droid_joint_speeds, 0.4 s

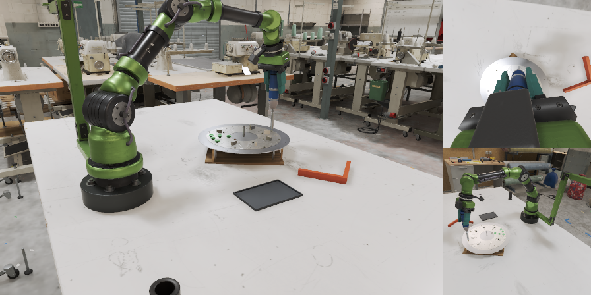R joints -24 42 -32 61 5 80 -46, 578 86 204, 26 8 -96, 31 -95 0, 37. Camera -172 -743 401, 51 79 -35, 84 -54 1

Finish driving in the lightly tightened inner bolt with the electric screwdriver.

[-0.17, -0.34, -0.04, 0.51, -0.04, -0.21, 0.04, 0.99]
